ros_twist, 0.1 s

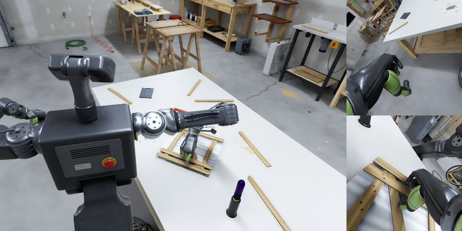R 172 -440 14, -9 5 -99, -78 61 10, 18, tips 17 24 106, 17 70 108, 7 44 72, -10 40 64, -22 40 57. L 401 290 171, 0 0 -100, -82 57 0, 24, tips 16 -20 107, 16 -74 107, 6 -43 74, -10 -40 66, -21 -39 59. Base. Camera -635 -110 942, 78 -22 -59, -24 -97 4

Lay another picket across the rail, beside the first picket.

right_twist: {linear: {x: 0.000, y: 0.000, z: 0.000}, angular: {x: 0.00, y: 0.00, z: 0.00}}
right_gripper: {position: 0.019}
right_thumb: {thumb_x: 0.000, thumb_y: 0.000, thumb_z: 0.000}
right_index: {index_x: 0.000, index_y: 0.000, index_z: 0.000}
right_middle: {middle_x: 0.000, middle_y: 0.000, middle_z: 0.000}
right_ring: {ring_x: 0.000, ring_y: 0.000, ring_z: 0.000}
right_little: {little_x: 0.000, little_y: 0.000, little_z: 0.000}
left_twist: {linear: {x: 0.000, y: 0.000, z: 0.000}, angular: {x: 0.00, y: 0.00, z: 0.00}}
left_gripper: {position: 0.024}
left_thumb: {thumb_x: 0.000, thumb_y: 0.000, thumb_z: 0.000}
left_index: {index_x: 0.000, index_y: 0.000, index_z: 0.000}
left_middle: {middle_x: 0.000, middle_y: 0.000, middle_z: 0.000}
left_ring: {ring_x: 0.000, ring_y: 0.000, ring_z: 0.000}
left_little: {little_x: 0.000, little_y: 0.000, little_z: 0.000}
cmd_vel: {linear: {x: 0.000, y: 0.000}, angular: {z: 0.00}}
